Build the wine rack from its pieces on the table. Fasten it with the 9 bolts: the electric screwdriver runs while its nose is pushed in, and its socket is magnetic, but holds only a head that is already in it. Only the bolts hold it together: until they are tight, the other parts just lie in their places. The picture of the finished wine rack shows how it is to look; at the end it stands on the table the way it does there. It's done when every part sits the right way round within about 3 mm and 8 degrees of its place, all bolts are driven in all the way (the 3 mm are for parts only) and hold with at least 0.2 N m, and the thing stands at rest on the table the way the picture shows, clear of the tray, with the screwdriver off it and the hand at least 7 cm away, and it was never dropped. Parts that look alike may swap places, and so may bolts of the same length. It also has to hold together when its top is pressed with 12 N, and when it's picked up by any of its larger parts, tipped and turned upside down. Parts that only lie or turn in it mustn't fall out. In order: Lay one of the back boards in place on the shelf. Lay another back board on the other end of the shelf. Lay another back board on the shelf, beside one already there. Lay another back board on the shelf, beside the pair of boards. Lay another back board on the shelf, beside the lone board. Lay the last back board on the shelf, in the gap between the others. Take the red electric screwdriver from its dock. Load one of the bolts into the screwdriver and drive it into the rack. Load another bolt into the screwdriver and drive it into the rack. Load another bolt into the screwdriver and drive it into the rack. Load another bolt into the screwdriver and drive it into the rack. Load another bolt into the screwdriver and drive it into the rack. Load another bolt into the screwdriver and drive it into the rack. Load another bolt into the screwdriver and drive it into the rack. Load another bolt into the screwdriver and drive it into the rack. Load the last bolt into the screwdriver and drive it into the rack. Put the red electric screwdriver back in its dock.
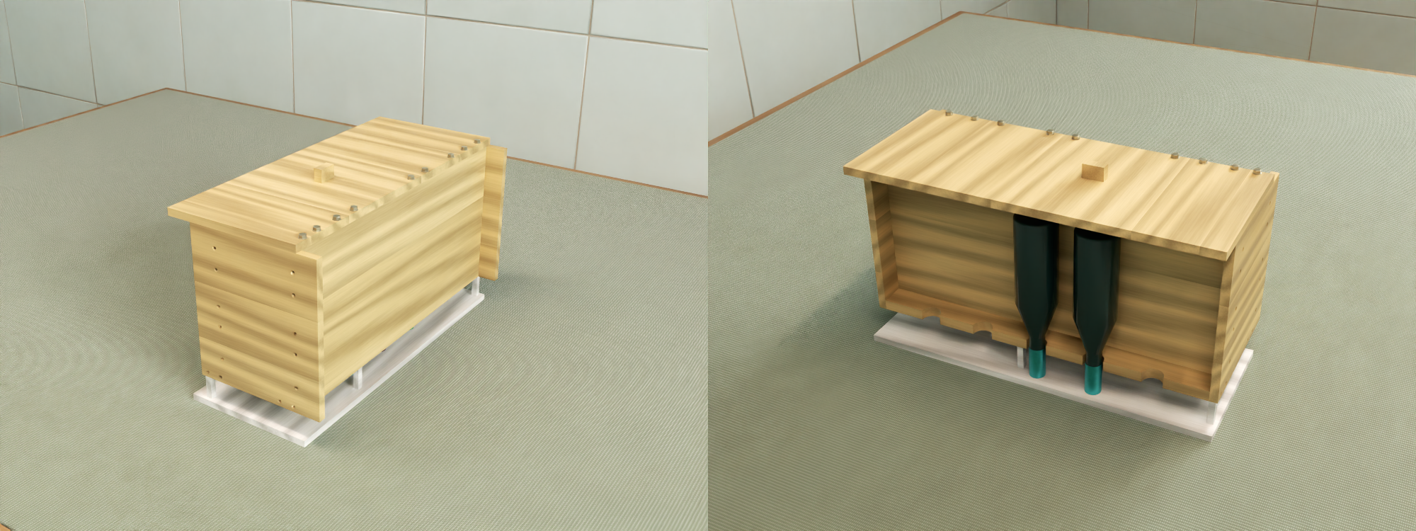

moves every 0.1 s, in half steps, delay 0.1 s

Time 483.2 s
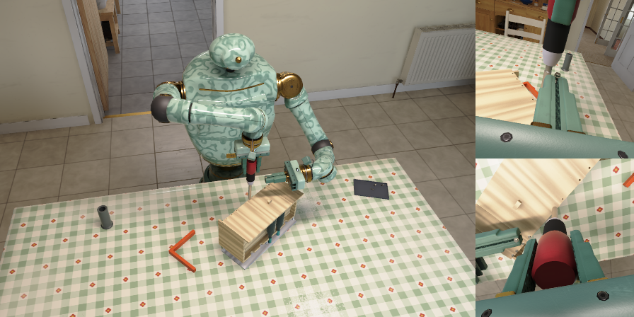C542 R516747506501600499402500481036e443693522 L527759510402507484484500599002e594787584

hold
R499508501
R499508501
hold
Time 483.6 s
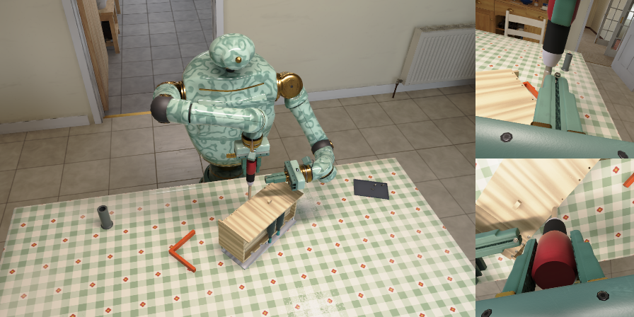C542 R516747506501600499402500481036e443693522 L527759511402507484484500599002e594787584

R497508503
hold
R499508501
hold
